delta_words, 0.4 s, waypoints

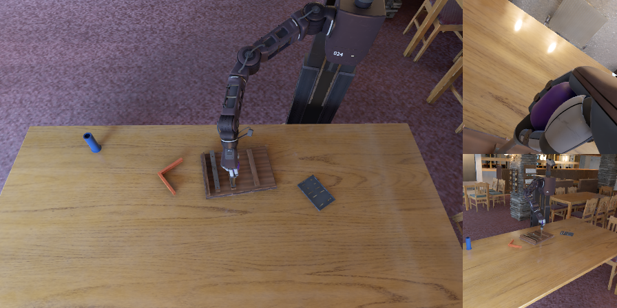R 34 1004 543, 15 99 -2, -10 0 -100, 20, tips 14 22 104, 20 53 104, 6 57 104, -8 36 47, -18 35 43. Base. Camera 1180, 1 85 52, 100 -2 0

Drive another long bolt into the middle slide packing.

R down 14 away 3 tipaway 0 close 15t501528489i498489497m499487496r500499500l500499501 B500500500
